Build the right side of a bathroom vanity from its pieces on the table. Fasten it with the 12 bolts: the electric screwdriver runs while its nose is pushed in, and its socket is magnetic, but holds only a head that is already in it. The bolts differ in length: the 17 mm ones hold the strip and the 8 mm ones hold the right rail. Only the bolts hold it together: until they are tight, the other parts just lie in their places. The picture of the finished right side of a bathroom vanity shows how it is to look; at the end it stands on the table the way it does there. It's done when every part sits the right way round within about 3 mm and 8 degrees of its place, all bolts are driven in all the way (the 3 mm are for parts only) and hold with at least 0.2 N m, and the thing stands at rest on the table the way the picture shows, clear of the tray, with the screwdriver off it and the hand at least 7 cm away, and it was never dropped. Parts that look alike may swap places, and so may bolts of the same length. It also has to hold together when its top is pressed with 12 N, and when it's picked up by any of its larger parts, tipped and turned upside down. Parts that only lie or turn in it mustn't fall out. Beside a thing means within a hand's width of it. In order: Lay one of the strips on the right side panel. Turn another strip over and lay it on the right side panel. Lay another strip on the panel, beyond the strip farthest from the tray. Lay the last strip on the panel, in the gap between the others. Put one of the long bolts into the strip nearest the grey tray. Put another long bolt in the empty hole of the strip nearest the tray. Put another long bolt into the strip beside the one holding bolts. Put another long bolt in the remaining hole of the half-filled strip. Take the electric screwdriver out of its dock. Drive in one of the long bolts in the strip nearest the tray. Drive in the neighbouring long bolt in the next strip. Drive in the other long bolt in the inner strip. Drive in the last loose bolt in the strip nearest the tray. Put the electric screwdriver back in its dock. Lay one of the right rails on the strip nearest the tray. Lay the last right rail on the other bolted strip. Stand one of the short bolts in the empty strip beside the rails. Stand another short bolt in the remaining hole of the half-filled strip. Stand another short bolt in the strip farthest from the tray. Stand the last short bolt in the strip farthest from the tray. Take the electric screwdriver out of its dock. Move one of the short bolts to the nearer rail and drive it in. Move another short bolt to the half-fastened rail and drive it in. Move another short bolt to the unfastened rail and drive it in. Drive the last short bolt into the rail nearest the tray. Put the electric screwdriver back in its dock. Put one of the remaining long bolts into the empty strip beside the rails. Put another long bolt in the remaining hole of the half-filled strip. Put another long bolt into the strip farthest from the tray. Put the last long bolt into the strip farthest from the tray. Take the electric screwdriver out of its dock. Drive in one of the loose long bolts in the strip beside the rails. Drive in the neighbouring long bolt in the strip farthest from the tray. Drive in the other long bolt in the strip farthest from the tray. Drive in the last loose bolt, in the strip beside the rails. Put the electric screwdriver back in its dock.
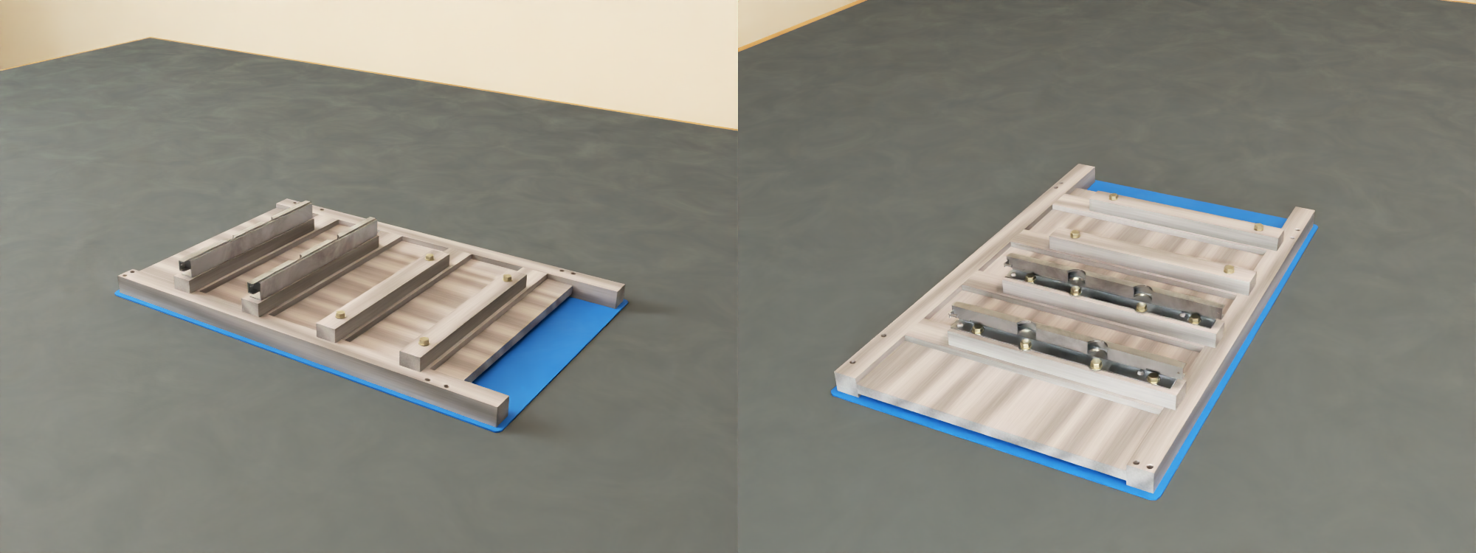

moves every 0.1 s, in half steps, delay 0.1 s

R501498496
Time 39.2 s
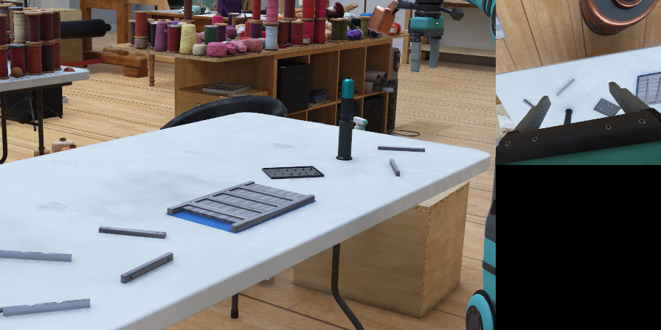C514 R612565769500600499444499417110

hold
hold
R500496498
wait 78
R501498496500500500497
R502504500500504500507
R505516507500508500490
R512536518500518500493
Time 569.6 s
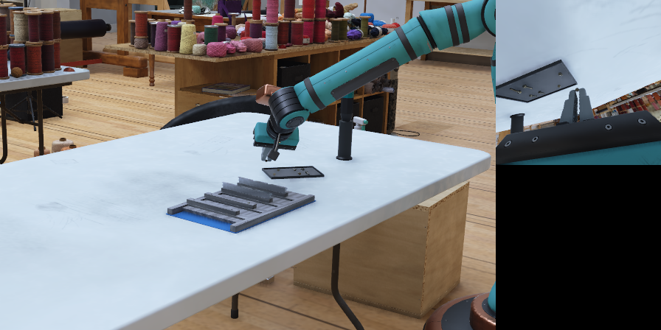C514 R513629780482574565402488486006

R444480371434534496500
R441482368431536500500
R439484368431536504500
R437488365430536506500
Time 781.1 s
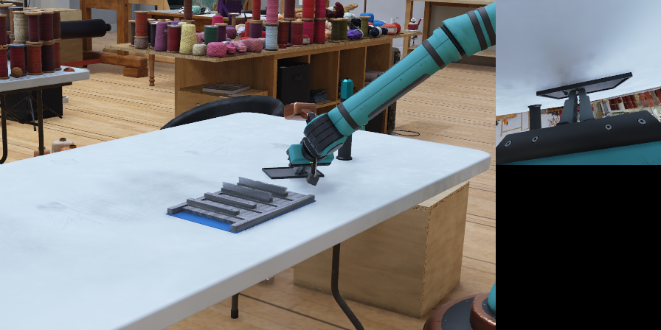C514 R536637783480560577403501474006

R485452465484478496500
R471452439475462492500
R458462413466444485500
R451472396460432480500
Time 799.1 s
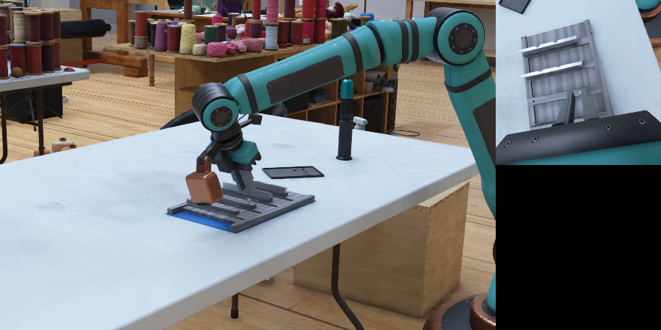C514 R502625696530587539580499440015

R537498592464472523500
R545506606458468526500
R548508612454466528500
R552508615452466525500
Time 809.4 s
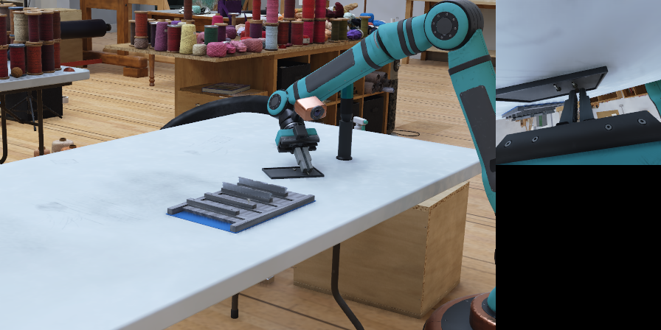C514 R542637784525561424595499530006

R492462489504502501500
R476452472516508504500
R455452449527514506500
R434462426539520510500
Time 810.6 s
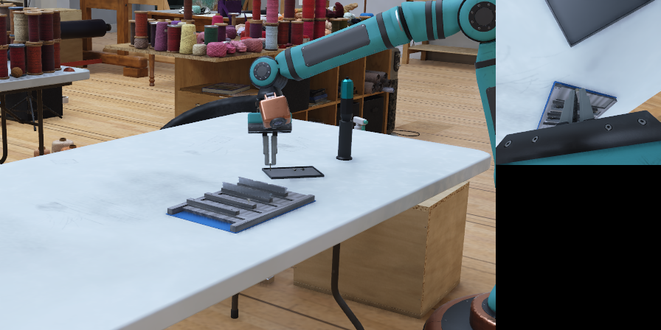C514 R514626752504595469600496499006

R412478398555530496500
R412480398555530494500
R414482396556528490500
R416486399554528488500
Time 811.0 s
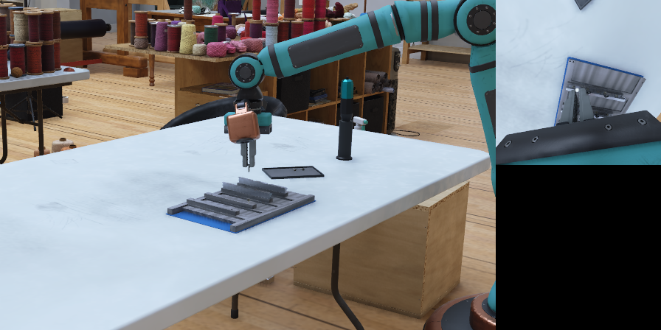C514 R500624736504600499598496482006

R418490399555528486500
R418496399553530484500
R422502400551528483500
R432512409545526482500
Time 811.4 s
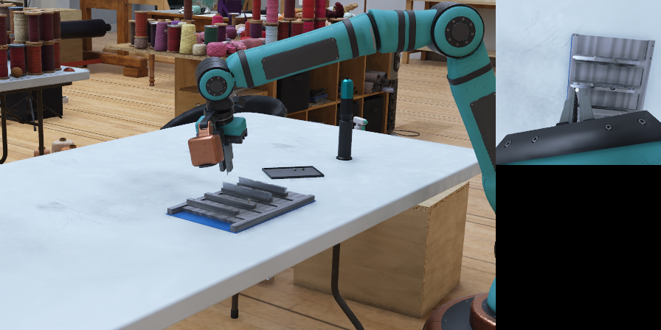C514 R487622721514595527594496465006

R446522425539520485500
R465532450526514490500
R482534473
R494524489507504497500
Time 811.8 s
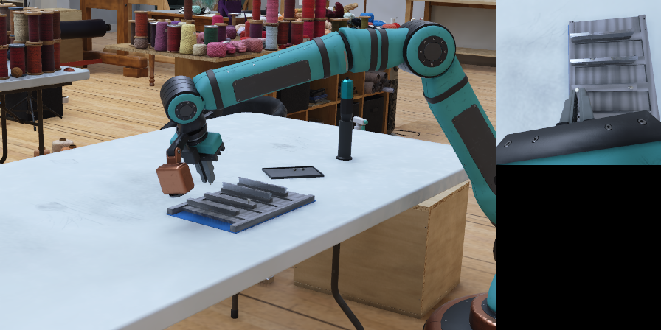C514 R479626709525587543589497455006

hold
hold
R502500500
hold
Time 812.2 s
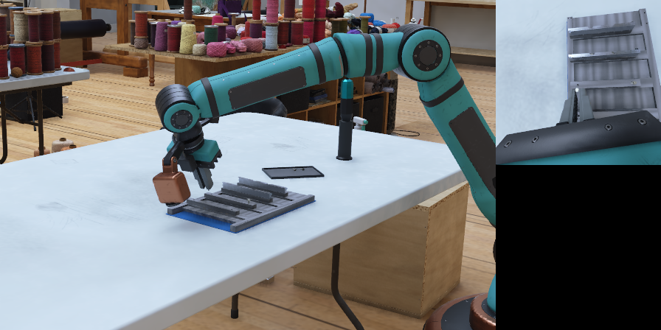C514 R478629708526586544589497454006

hold
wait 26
R504498503
R507500505
R509502509
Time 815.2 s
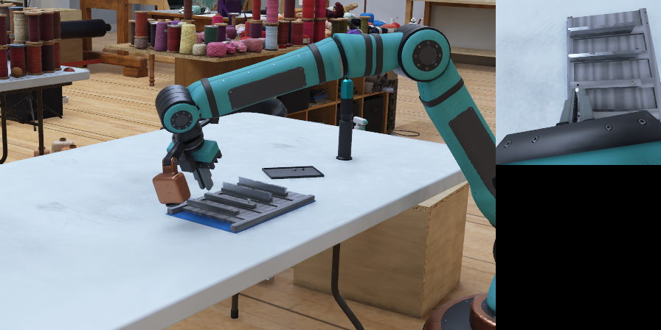C514 R478629709526586544589497454006

R508504511
R508504511
R508504511
R509504509
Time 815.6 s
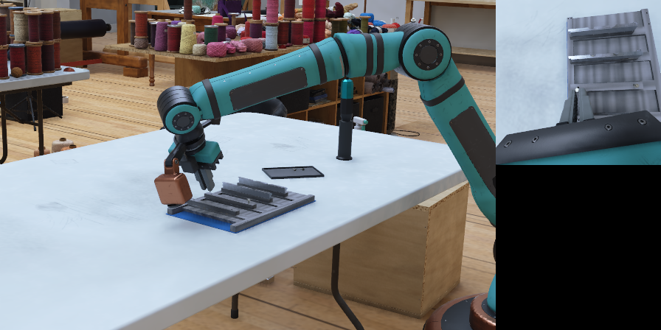C514 R479630710526586544589497454006

R507504505
hold
hold
R502500500
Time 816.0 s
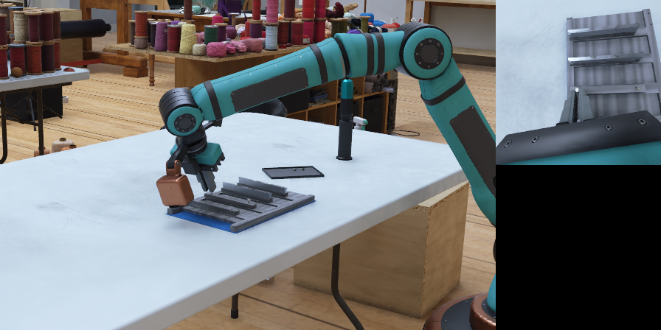C514 R480631711526586544589497454006

hold
R502502502
R502502500
R502502500
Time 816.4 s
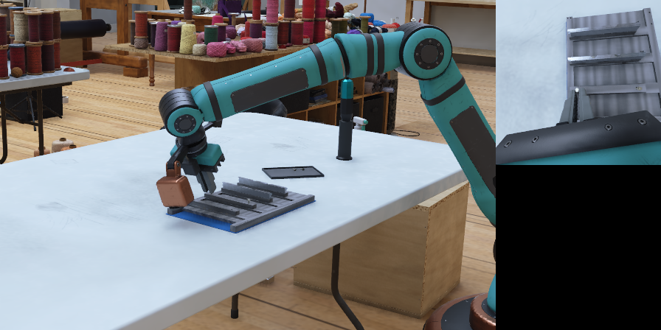C514 R480632711526586544589497454006

R502502500
R502504500
R502504500
hold
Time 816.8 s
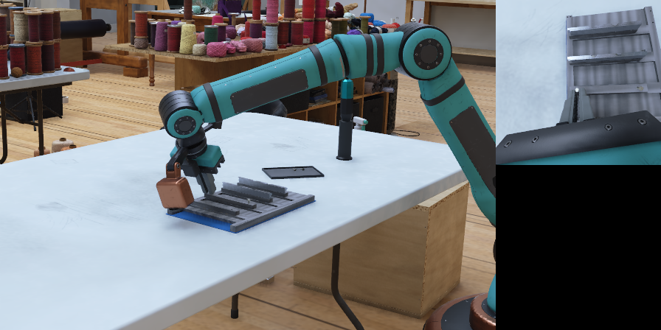C514 R480633711526586544589497454006

R504500501
hold
hold
hold
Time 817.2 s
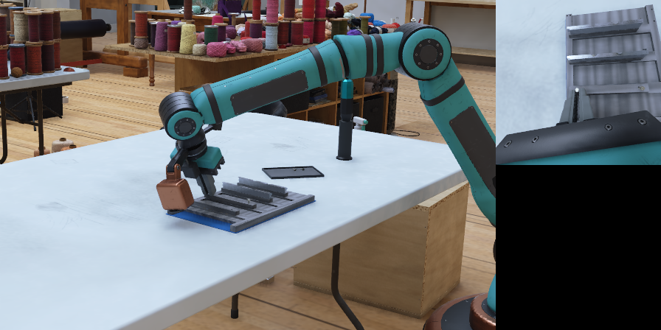C514 R480633711526586544589497454006

hold
hold
hold
hold
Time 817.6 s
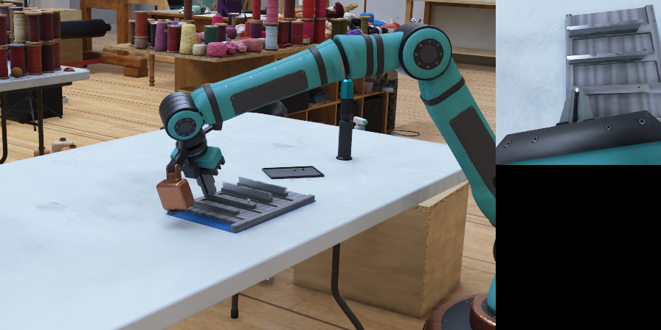C514 R480633711526586544589497454006

hold
R502496500500500500514
R502496500500500500504
hold
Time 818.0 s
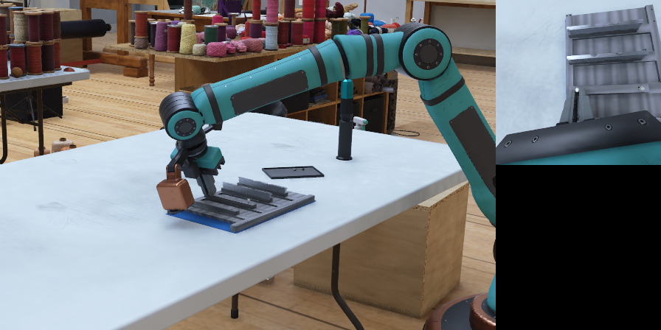C514 R480633711526586544589497454008

hold
hold
hold
R502494500
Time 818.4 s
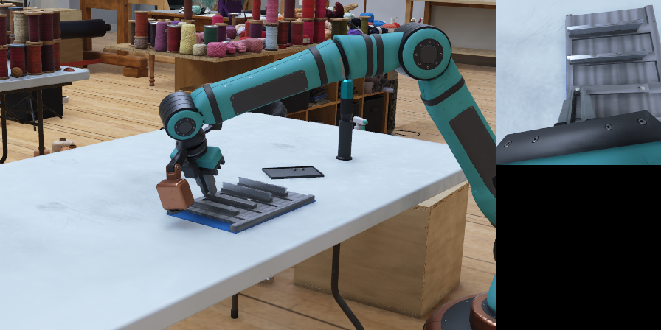C514 R480633711526586544589497454010

R502486502
R502476502500500500504
R502468502
R502466500
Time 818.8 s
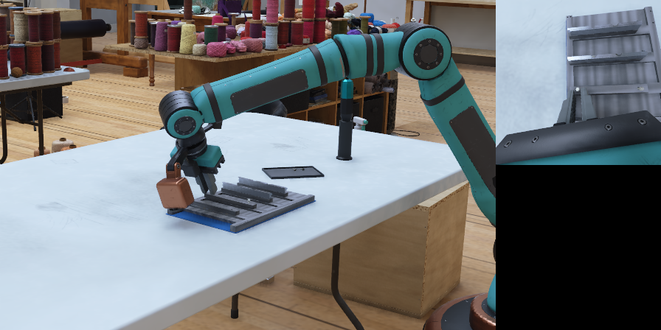C514 R480632711526586544589497454014

R502470500
R502478500
hold
R502492500500500500504
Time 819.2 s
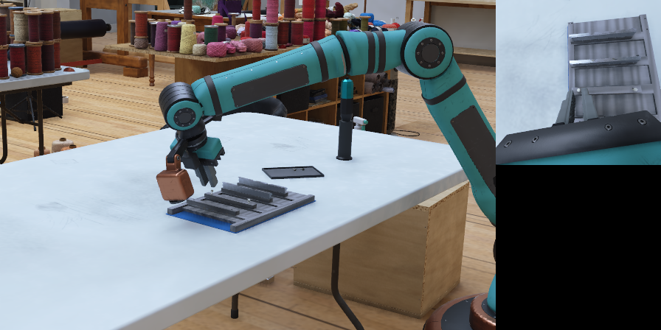C514 R480628711526586544589497454014

hold
R504496501500500500497
hold
hold
